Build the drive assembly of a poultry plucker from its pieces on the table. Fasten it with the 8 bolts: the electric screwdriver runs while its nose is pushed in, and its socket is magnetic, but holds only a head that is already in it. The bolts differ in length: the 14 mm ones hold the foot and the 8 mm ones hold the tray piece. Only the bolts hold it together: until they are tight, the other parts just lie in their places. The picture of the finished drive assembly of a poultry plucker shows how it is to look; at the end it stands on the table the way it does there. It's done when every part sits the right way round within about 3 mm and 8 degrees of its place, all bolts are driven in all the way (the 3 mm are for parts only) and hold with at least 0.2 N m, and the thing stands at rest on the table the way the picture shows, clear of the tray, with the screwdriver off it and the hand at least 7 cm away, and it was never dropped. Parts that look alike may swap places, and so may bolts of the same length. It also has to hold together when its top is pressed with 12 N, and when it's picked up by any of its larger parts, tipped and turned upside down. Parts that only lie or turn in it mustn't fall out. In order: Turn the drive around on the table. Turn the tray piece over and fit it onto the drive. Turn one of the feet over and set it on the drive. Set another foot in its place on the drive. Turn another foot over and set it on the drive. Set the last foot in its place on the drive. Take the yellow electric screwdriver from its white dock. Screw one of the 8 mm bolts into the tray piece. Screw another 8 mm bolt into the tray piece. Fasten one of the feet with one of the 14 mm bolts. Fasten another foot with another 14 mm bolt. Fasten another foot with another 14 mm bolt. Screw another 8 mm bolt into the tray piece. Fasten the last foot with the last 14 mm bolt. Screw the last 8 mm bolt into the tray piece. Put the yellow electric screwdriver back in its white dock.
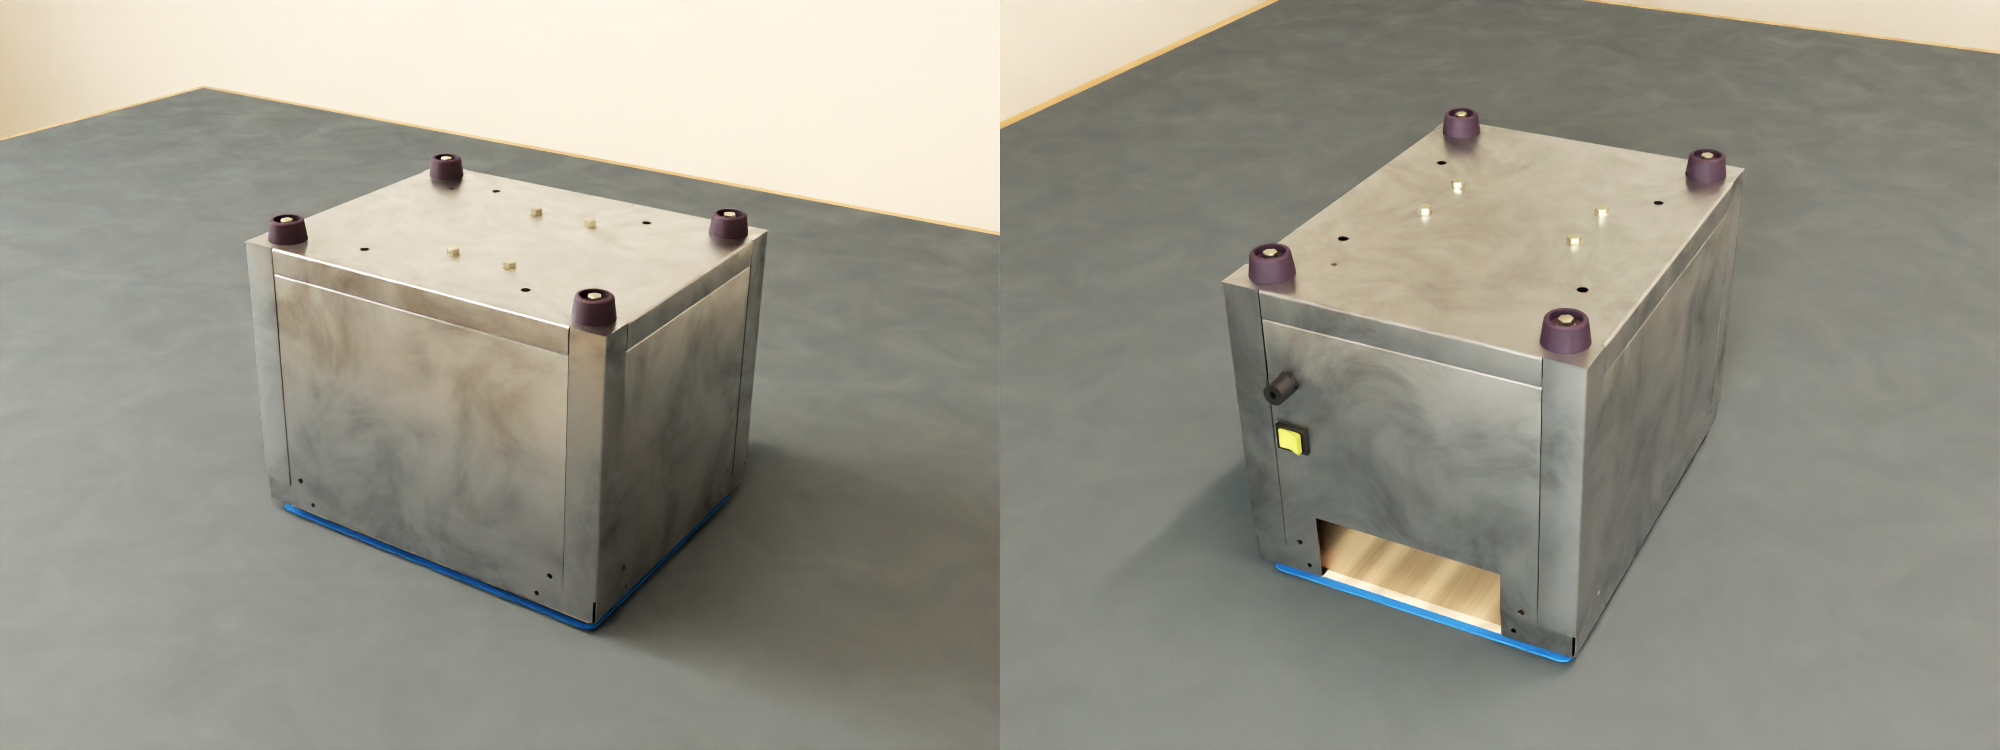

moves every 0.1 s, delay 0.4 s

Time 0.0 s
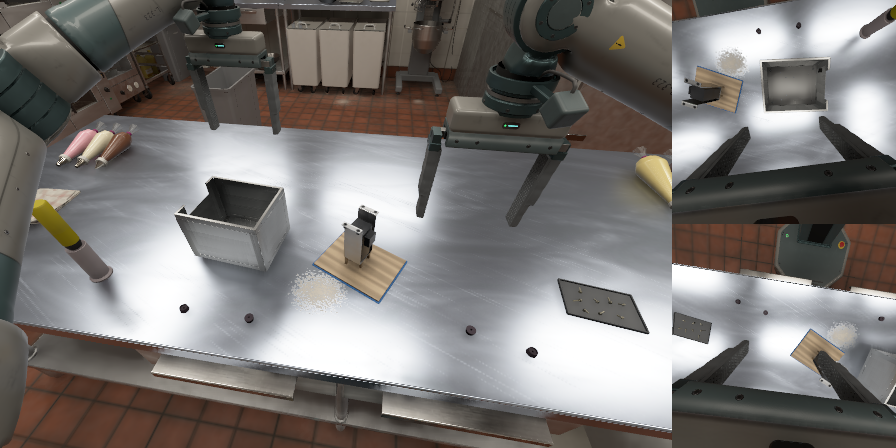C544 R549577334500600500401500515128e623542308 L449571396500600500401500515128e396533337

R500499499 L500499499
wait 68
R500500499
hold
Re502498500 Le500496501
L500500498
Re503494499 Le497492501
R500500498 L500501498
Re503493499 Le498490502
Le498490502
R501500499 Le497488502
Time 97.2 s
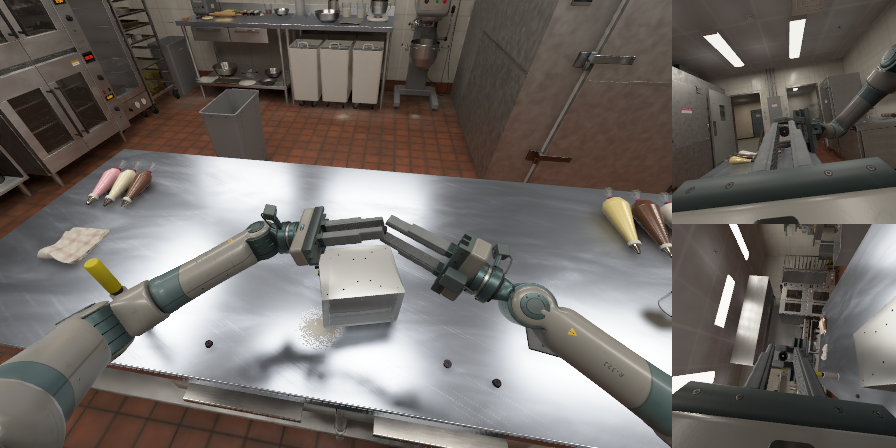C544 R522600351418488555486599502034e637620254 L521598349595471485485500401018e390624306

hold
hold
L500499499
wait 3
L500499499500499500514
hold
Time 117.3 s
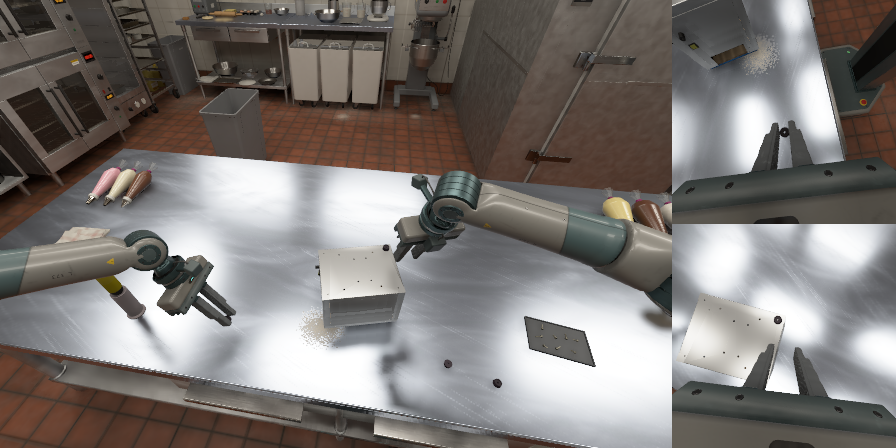C544 R544641362491595528598504517040e626582301 L435667342542590493485499401017e350577294

R528544449490519500500 L554472531e540501545
R526546452490518499500e515520471 L555472531
R524549456491517499500 L554472532
R522549460492515500505 L554471532
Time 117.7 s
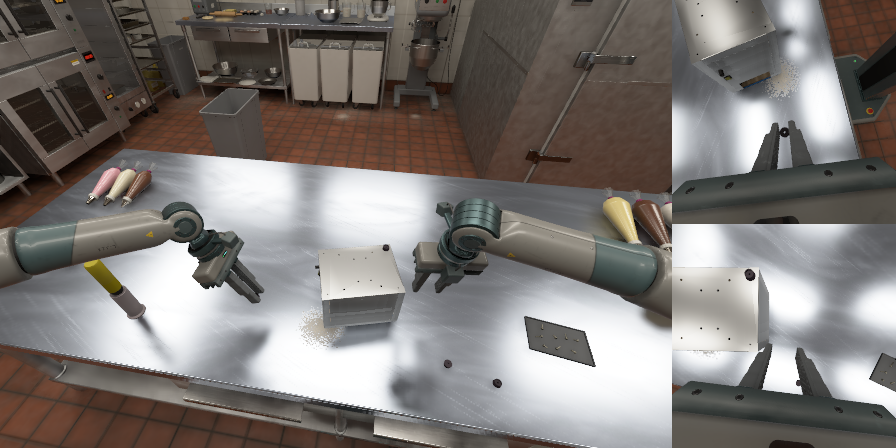C544 R554652344497598518600505492043e633588292 L453658353542591493485500401017e360580308

R520545464493513500500 L553472532
R517537470494511500497 L550474530
R511527478495508500500 L545480526
R507517485497505500500 L536489521
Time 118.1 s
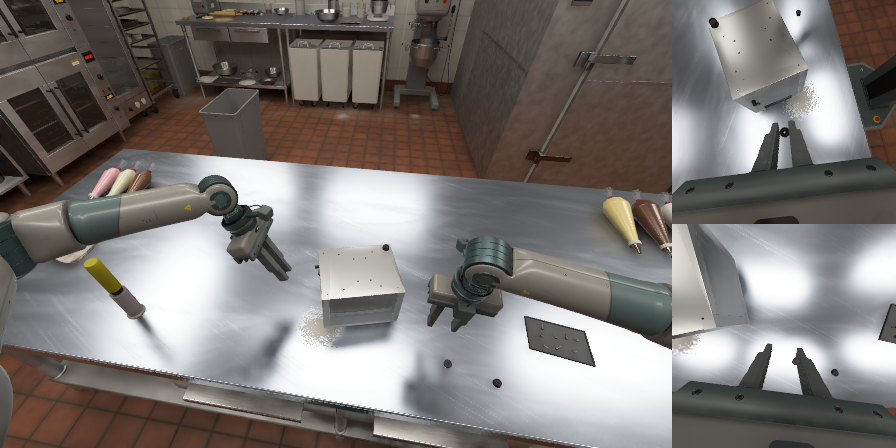C544 R563667330500600507596502472044e638595282 L470650363542591493485500401017e374579322

L525498515
R501503496 L515505509
L507508504
L502507501
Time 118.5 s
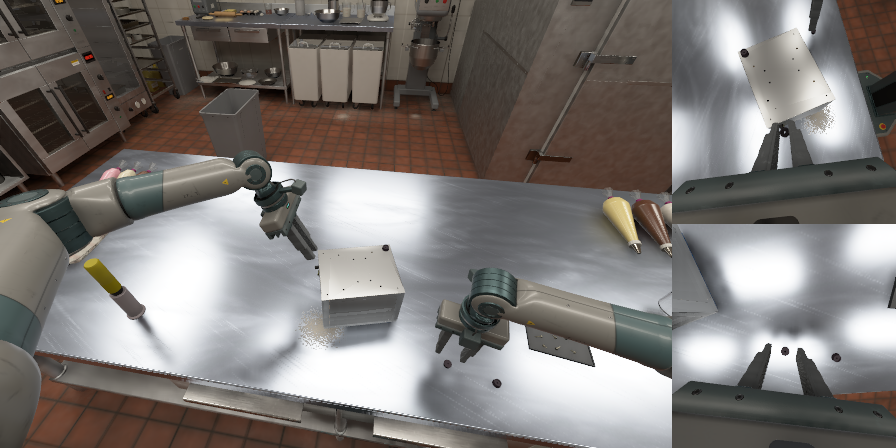C544 R568679321500600501592500461046e639599276 L486642373542591493485499401017e388578332

L500504500
hold
hold
hold
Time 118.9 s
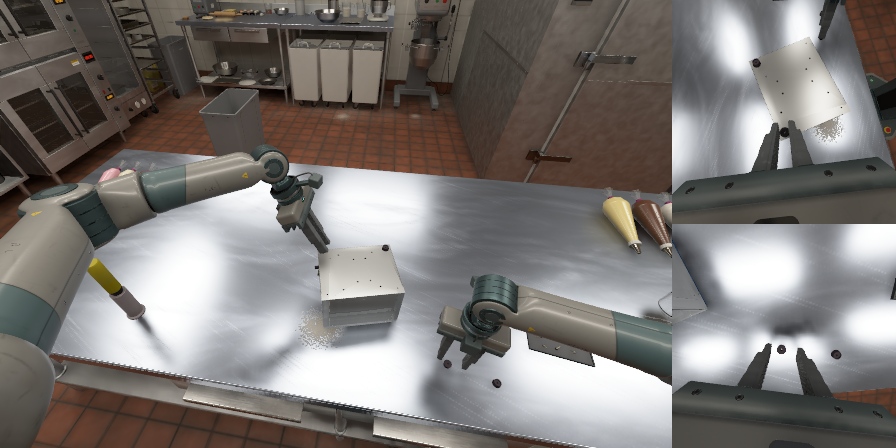C544 R568681319500600500592500460046e640600275 L491644377542591493485500401017e392580333

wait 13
L500500499
L500501499
L500503499
L500505499
L500505499
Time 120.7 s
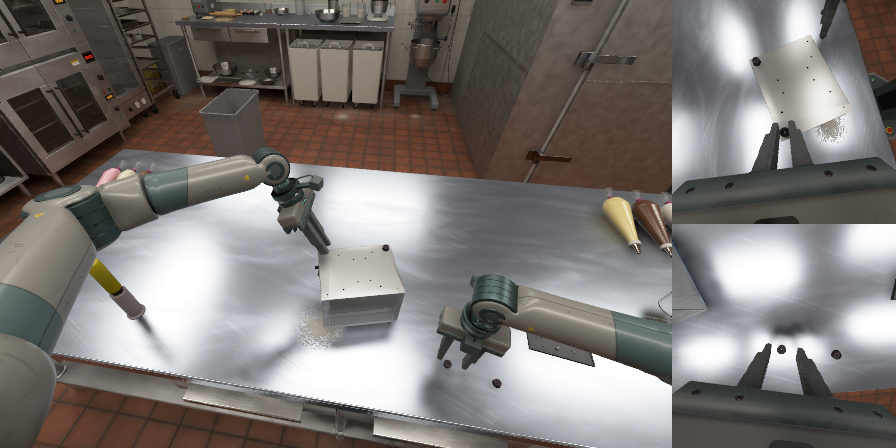C544 R568681319500600500592500460046e640600275 L491645377542591494485500401017e392580333

L500505499
L500504499
hold
hold
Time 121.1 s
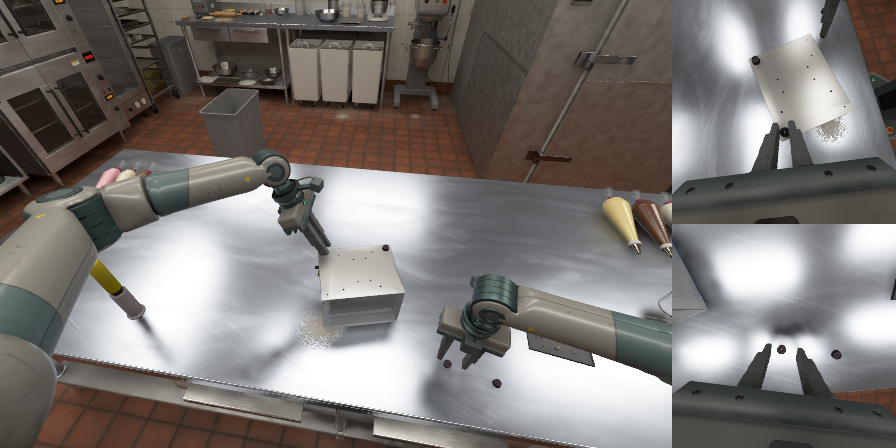C544 R568681319500600500592500460046e640600275 L491646377542591494485500401017e392581333

hold
L500500499
hold
hold
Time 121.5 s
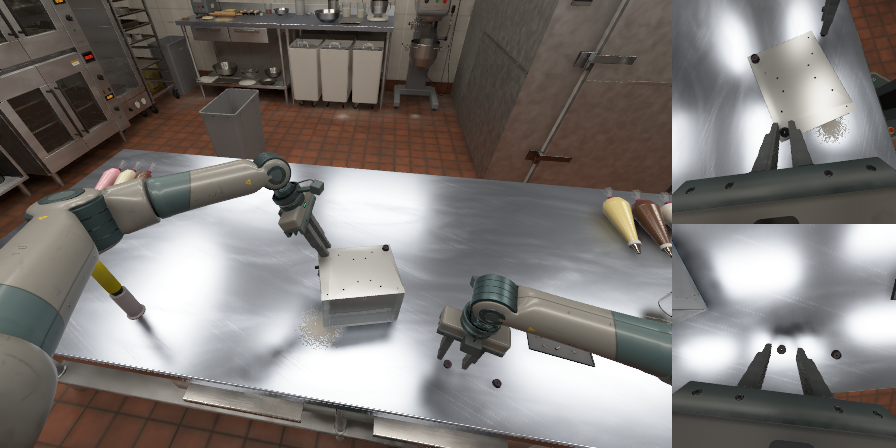C544 R568681319500600500592500460046e640600275 L491648377542591494485500401017e392581333

hold
hold
L499499498
hold
hold
L500499499500500500515
L500499499500500500508
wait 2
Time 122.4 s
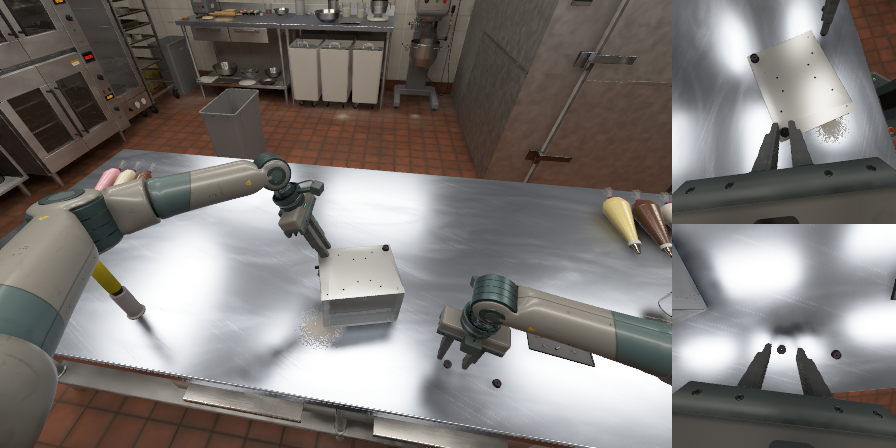C544 R568681319500600500592500460046e640600275 L491648377542591494485500401017e392581333

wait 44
R499499499502501499500
R499500499504501498497
R499501499507500497507
R499502500510500495496
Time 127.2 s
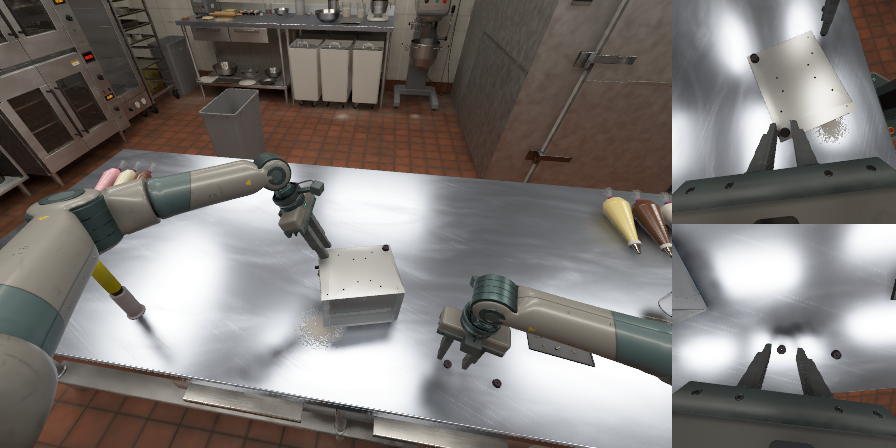C544 R568681319500600500592500460046e640600275 L491648377542591494485500401025e392581333

R499502500514500493500
R499503501517500492497e496511496
R499503501519500492500
R498502501519500492500
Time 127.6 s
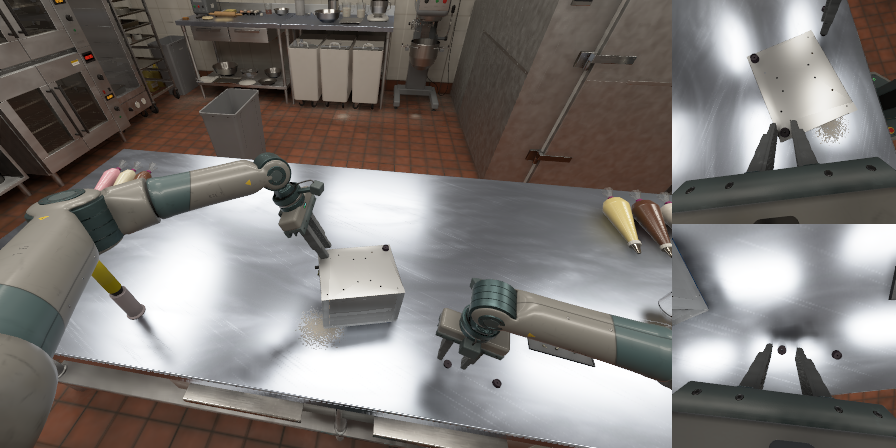C544 R568681320503600506591500459038e640601274 L491648377542591494485500401025e392581333

R498503500517500493500
R498503501514500494500
R499504500510500496500
R500505500506500497503
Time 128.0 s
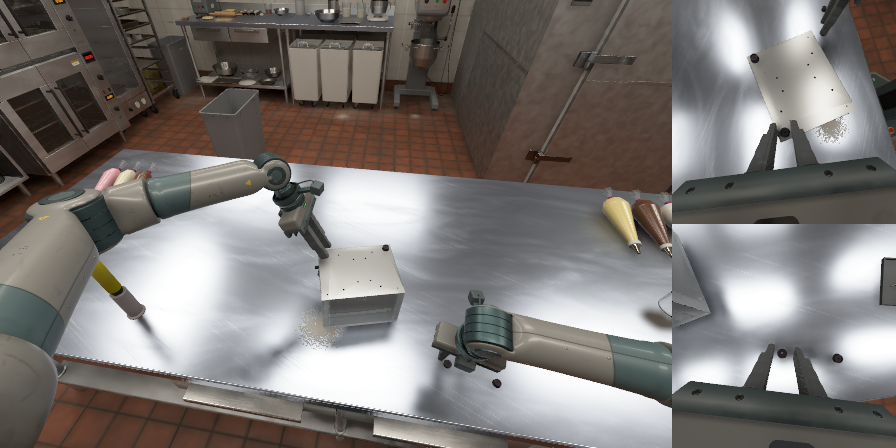C544 R568682320512596525591500459035e638605272 L491648377542591494485500401025e392581333

R500506499
R500506500502500499495
R500505500
hold
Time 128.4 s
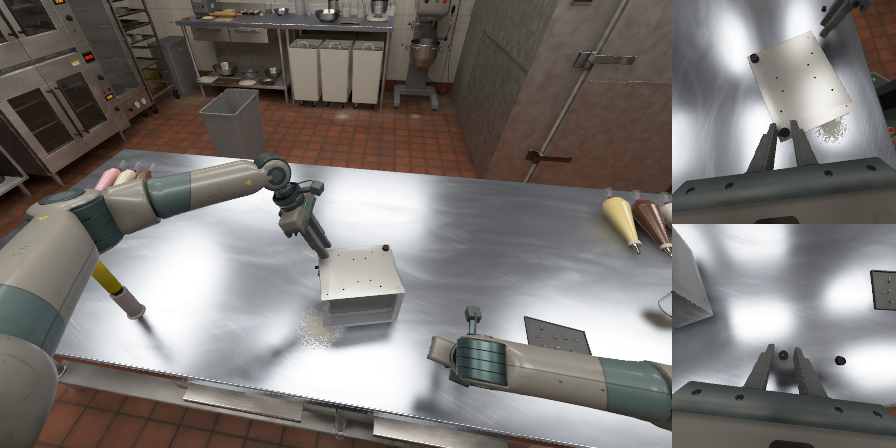C544 R568684320517591537591500459039e637610270 L491648377542591494485500401025e392581333

hold
hold
hold
hold
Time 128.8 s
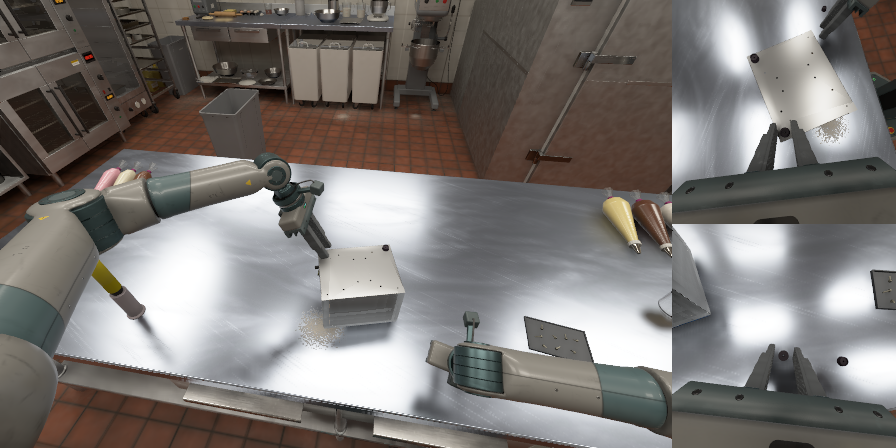C544 R568686321517590539591500459034e636611270 L491648377542591494485500401025e392581333

hold
hold
R499499499500500500476
hold
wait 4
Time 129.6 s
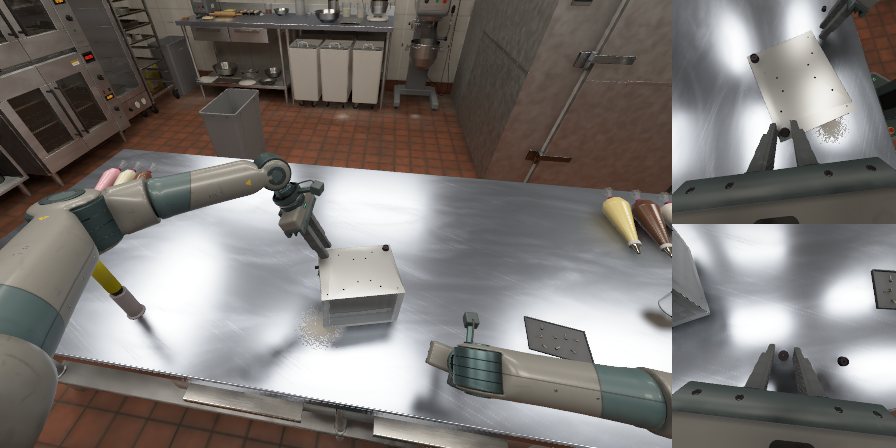C544 R567686321517590539591500459018e636611270 L491648377542591494485500401025e392581333

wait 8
R500498499 L500498499
R500495499 L500495499
R500490499 L500490499
R499481500500500501500e504490505 L501483498500500499500
R497473502501500503500 L502477496499500496500
R493467505502499507500 L505473494499500492500
R488465507503499511500 L508472491498500488505
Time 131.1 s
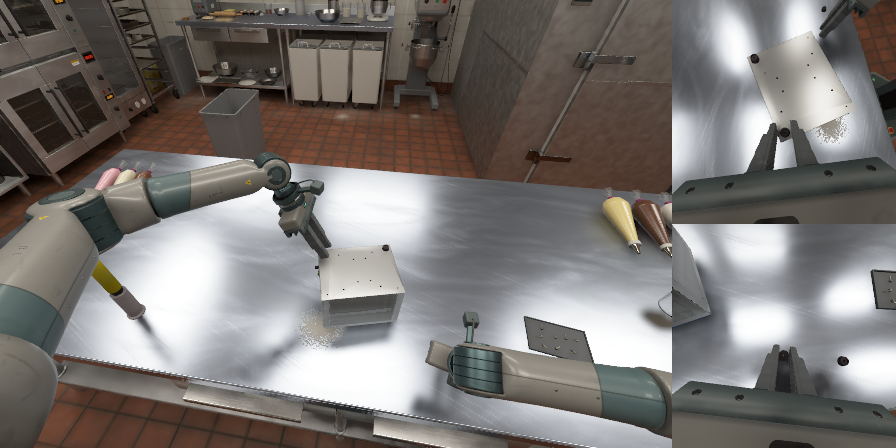C544 R567685320517590539591500459018e636611270 L491647377542591494485500401025e392581333

R483464510505498516500 L512473487497500483500
R479463512506498520500e520478488 L514474485497500480500
R477464513507497522500 L516476483496500478500
R476464513507497523500 L517476483496500477500
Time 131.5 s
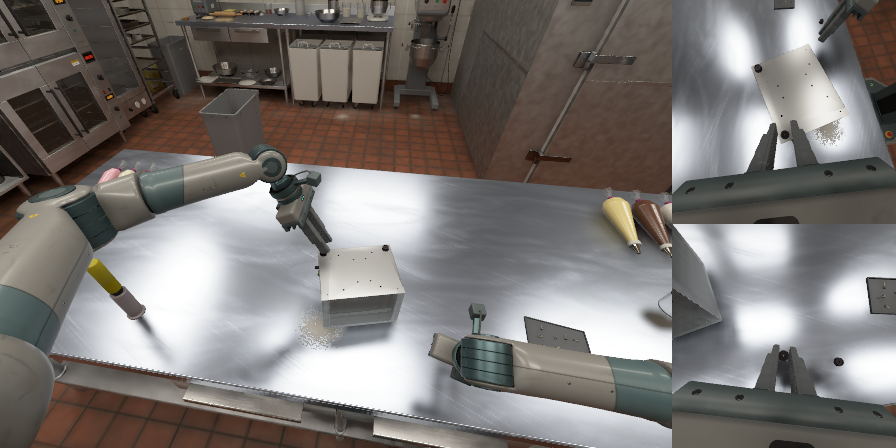C544 R566676322512591540591506460018e639606270 L493639375548587493485500401027e390580332

R476464514507497523500 L516475483496500476500
R476463515507497523500 L516474483496500476500
R476463515507497523500 L515474483496500476500
R477463514507497524500e514485482 L515474482496500476504
